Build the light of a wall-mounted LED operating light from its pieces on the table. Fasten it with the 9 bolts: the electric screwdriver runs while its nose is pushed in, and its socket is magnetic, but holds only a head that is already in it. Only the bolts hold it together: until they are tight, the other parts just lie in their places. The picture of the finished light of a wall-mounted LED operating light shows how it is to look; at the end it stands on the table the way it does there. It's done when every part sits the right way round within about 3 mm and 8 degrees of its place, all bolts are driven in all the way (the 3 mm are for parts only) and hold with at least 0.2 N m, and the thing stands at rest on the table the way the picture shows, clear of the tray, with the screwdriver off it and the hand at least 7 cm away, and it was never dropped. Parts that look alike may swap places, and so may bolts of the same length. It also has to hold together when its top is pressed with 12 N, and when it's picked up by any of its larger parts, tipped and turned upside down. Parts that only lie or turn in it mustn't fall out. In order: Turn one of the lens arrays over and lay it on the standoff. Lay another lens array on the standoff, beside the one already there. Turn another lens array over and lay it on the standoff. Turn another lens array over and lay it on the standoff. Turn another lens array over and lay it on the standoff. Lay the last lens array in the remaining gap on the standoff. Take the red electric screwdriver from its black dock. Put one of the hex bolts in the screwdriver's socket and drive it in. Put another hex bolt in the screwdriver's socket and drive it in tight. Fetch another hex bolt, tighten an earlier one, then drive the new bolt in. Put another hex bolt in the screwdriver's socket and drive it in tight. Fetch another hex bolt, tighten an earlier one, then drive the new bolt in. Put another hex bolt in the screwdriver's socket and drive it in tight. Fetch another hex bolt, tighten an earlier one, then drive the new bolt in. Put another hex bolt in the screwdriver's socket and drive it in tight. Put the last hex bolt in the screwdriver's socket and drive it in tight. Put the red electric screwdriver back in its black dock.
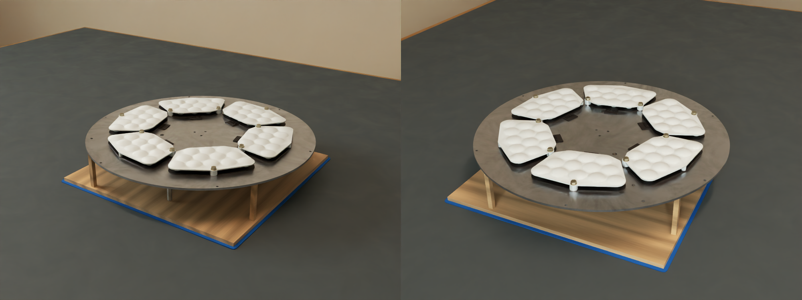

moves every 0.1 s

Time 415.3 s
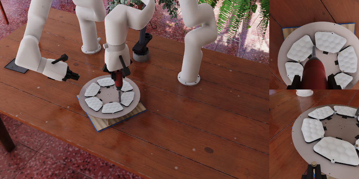C544 R424724501587549506507500400002e412623565 L481694468500600500410500456037e546621552

L500505500
hold
L501505501
hold
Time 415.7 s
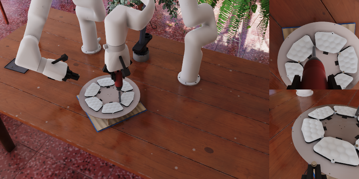C544 R424724501587549506507500400002e412623565 L481694468500600500410500456037e546621551

hold
hold
hold
L500505500
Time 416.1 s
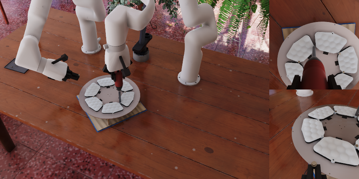C544 R424724501587549506507500400002e412623565 L481694468500600500410500456037e546621552

hold
hold
hold
hold
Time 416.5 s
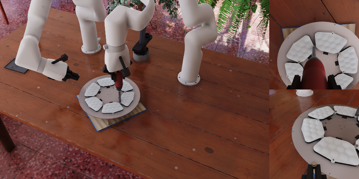C544 R424724501587549506507500400002e412623565 L481695468500600501410500456037e546621551

L500505500
hold
hold
hold
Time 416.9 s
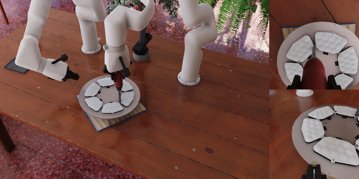C544 R424724501587549506507500400002e412623565 L480695468500600501411500455037e546621551

L501504501
hold
hold
hold
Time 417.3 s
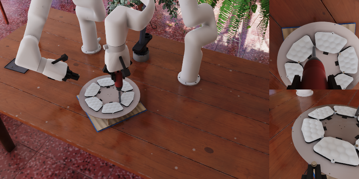C544 R424724501587549506507500400002e412623565 L481695468500600500410500456037e546621552

hold
L501502500
L501499500
L501495500
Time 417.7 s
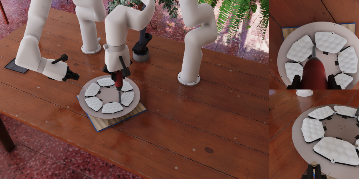C544 R424724501587549506507500400002e412623565 L481694468500600500410500456037e546621552

L500492500
L500488500
L500484500
L500487500
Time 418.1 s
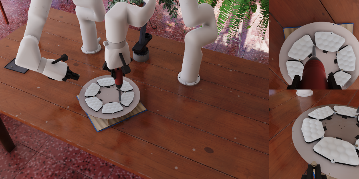C544 R424724501587549506507500400002e412623565 L481690468500600500410500456037e547621552

L499491501
L500494501
L500497500
hold
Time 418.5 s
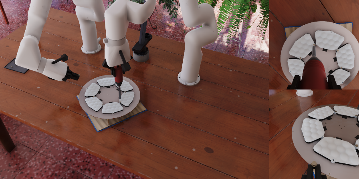C544 R424724501587549506507500400002e412623565 L481688469500600500410500456037e547621552

hold
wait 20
L500498500
L500492501
L498483502
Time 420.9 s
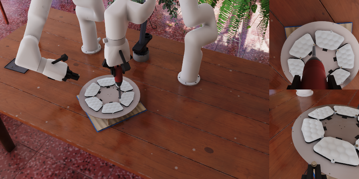C544 R424724501587549506507500400002e412623565 L481687469500600500410500456037e547621552

L489472506500498500500
L480465511500497500500
L470469519500496500500e495500493
L462478526500494500500
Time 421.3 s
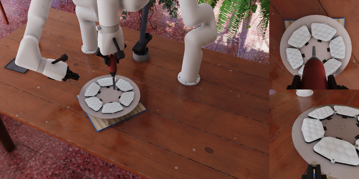C544 R424724501587549506507500400002e412623565 L475676472499600500412499453037e546621550

L457488529500494500500
L455493529500494500500
L455497529500493500500
L454499530500493500500
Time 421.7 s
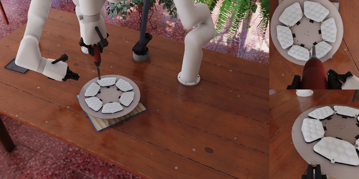C544 R424724501587549506507500400002e412623565 L454671486500600500417500444037e537625549

L455499528500493501500
L456498526500493501500
L458499524500494501500
L463502521500495501500
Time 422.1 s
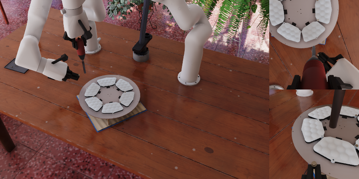C544 R424724501587549506507500400002e412623565 L437671497500600500423500437037e526633545

L475503514500496501500
L486504509
L495502502
hold
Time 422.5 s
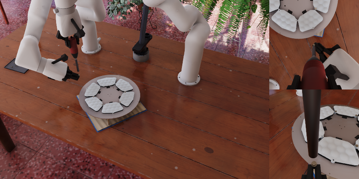C544 R424724501587549506507500400002e412623565 L428673502499600500426499433037e521637542

hold
hold
hold
L500499500
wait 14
L500499500500499500500
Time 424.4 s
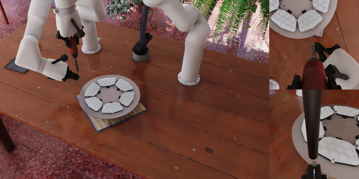C544 R424724501587549506507500400002e412623565 L427673502499600500426499433037e522637542

L500501500500495500500
L501505500500490500500e499503507
L501507500500492500500
L501507501
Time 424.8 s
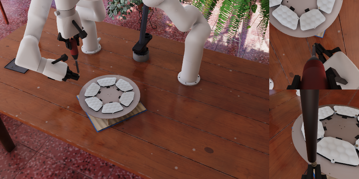C544 R424724501587549506507500400002e412623565 L428675502499600500432499426037e521637545

L501506499
L500505500
L500502500
L500501500
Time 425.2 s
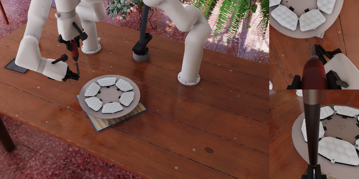C544 R424724501587549506507500400002e412623565 L428677502499600500433499426037e522637546

L500501500500499500500
L500501500
L501501500
L500501500
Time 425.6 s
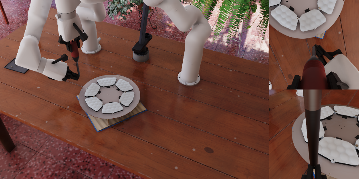C544 R424724501587549506507500400002e412623565 L428678502499600500433499425037e522638546

L500500500
L500501500
hold
L500500500
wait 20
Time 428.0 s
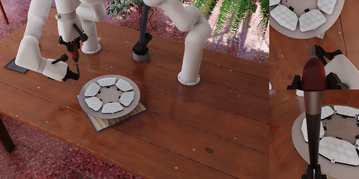C544 R424725501587549506507500400002e412623565 L428679502499600500433499425037e522638547

hold
hold
hold
R500500500500500500514
R500500500500500500505
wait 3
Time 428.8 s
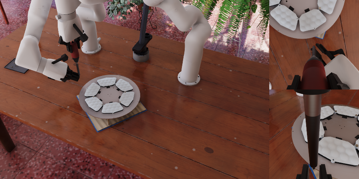C544 R424725501587549506507500400010e412623565 L428679502499600500433499426037e522638547

hold
hold
hold
R496500500 L504498500
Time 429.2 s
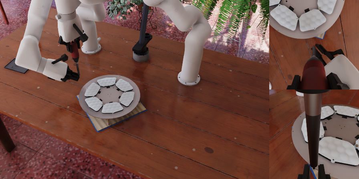C544 R424725501587549506507500400011e412623565 L428679502499600500433499425037e522638547

R488499499 L510496501
R476501504505503503500 L522496500
R464503513515508506500 L535501500
R456505521523513510503 L546505500e536482527
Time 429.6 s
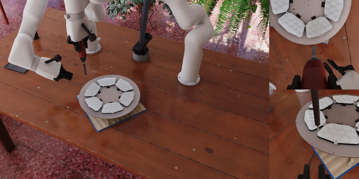C544 R414725504585552506501510401011e410624565 L437679502499600500433499426037e529632552

R452505525527516512500 L551507500
R454504527528517513500e501498504 L552508499
R454505529528519514496 L551509498
R455506529528520515500 L547511499
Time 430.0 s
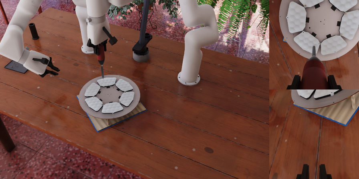C544 R392728517575566509467549419014e409623567 L461683502498600500433499426037e546626563

R455507528528521515500 L541513499
R454508528527523515506 L531514499
R453508528525524516500 L517512500
R454507528524524516500 L505507500
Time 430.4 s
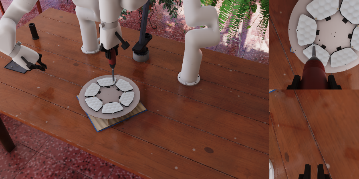C544 R374731528564576513436562455009e408623567 L472689502499600500433499426037e554627570

R456505527522524516500 L501502500500500499500
R455506529522526517500
R455506529521526517500
R457508527519526516500
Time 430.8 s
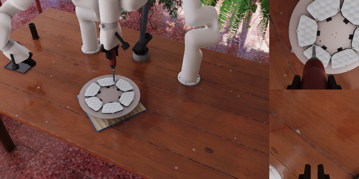C544 R355733540550585517414551503009e406624566 L472689502499600500433500426037e554627570

R454509528518528518500
R454510529517529518500
R455510528515528518500e496512485
R459512527513527517500
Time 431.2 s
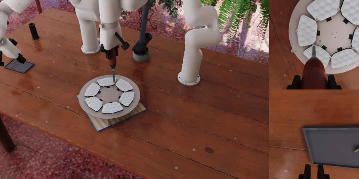C544 R333738554534592521418518554009e404628561 L472689502499600500433499426037e554627570

R465515523511524516500
R474516517508518512500
R486515508504509507500
R494512502
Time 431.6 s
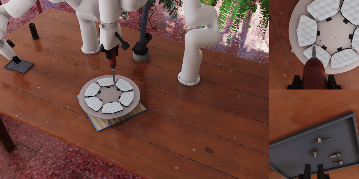C544 R323744560525594524431500572009e401634556 L472689502499600500433499426037e554627570

R500506499500500501500
hold
R500500499
hold
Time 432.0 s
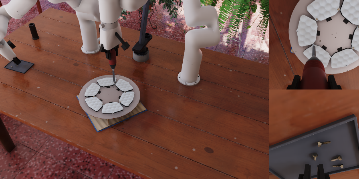C544 R323745559525594524431500572009e401635555 L472689502499600500433499426037e554627570

R500500500
hold
hold
hold
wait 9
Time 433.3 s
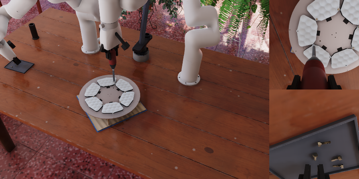C544 R323745559525594524431500572009e401635555 L472689502499600500433499426037e554627570

hold
hold
hold
hold
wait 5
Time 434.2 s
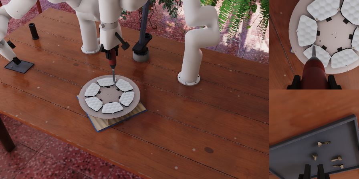C544 R323745559525594524431500572009e401635555 L472689502499600500433499426037e554627570

R499504500 L500500500
R498508500 L500501501
R499508500
R499505500 L500500501
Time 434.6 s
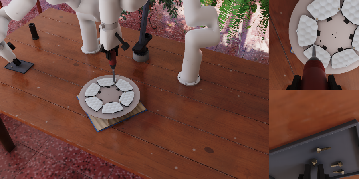C544 R323747559525594524431500572009e400636554 L472690502499600500433499426037e554627570

R500503500 L500500500
L500501500
hold
L500500500
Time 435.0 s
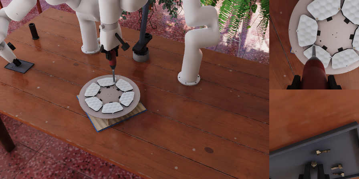C544 R323747559525594524431500572009e399636554 L472691502499600500433500426037e554628570

R501501500500500500495
L500500500
hold
L500500500
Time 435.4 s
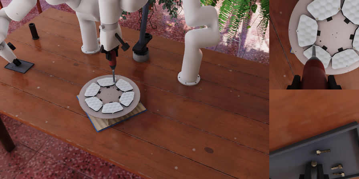C544 R323748559525594524431500572003e400636554 L472691502500600500433500426037e554628570

hold
R500499500
hold
R500501500
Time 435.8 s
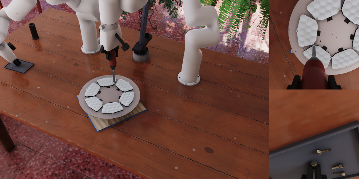C544 R323747559525594524431500572002e400636554 L472691502499600500433499426037e554628570

hold
L500500500
hold
L501501500
hold
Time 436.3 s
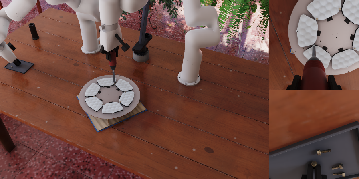C544 R323748559525594524431500572002e400636554 L472691502499600500433499426037e554628570

hold
hold
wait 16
L499501500
hold
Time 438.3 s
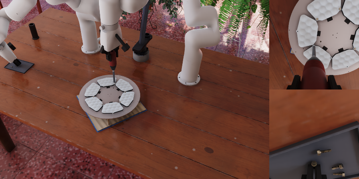C544 R323748559525594524431500572002e400636554 L472692502499600500433499426037e554628570

L500501500
L501500499
hold
L500500500
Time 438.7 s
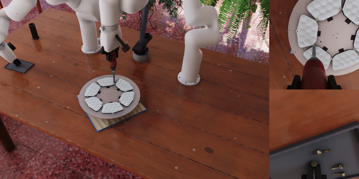C544 R323748559525594524431500572002e400636554 L472692502499600500433500426037e554628570

hold
L499501500
hold
hold
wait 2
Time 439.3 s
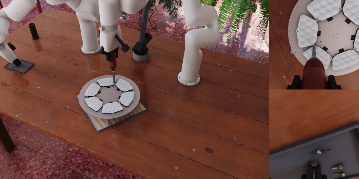C544 R323748559525594524431500572002e400636554 L472693502500600500433500426037e554628570

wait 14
R500500500
R501494500 L500503500
R503485498499498499500 L500505500
R514477491496490494500 L501505500
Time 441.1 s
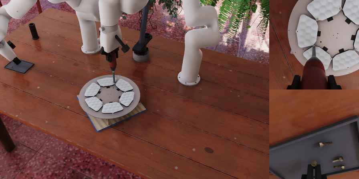C544 R324743559526594523429502570002e401634555 L472693502500600500433500426037e554628570

R529475483493482488500 L500506500
R540479476490476485500
R545484473488473483500 L500505501
R547489472486472482500 L501504501
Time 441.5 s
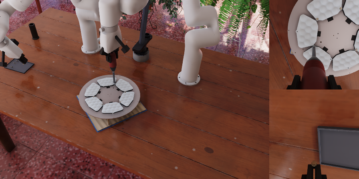C544 R342735548538590520412529538002e406627562 L472694502500600500433500425037e553628570

R546490473485473483500
R547491473483473483500
R548492472482473483500
R547493474481475483500
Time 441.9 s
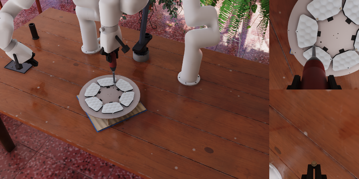C544 R362732537552584517416554492002e409623568 L472694502500600500433500425037e554628570

R548494473479475483500
R548494473478475483500
R548493474478476484500 L500504500
R547494474477478485500
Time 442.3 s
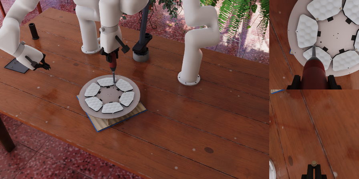C544 R382729526566574513442561446002e410621570 L472694502500600500433500425037e554628570

R548495472475478485500
R548496472474479485500
R547496472473480485500
R546496474473482486500
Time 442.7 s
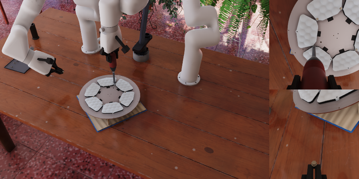C544 R403727514577563509477542412002e412621569 L472694502500600500433500425037e553628570

R547496473472482486500
R543496474473484487500 L500504501
R538497476476487489500
R528497482482492492500 L500502501
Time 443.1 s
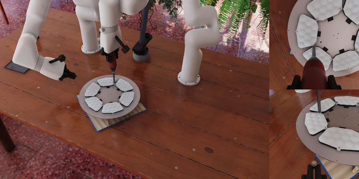C544 R421725503586551507503508400002e412623566 L472694502500600500433500425037e553628570

R518499489488495495500 L500499501
R508500495494498498500 L500498501
L500498500
L500496500
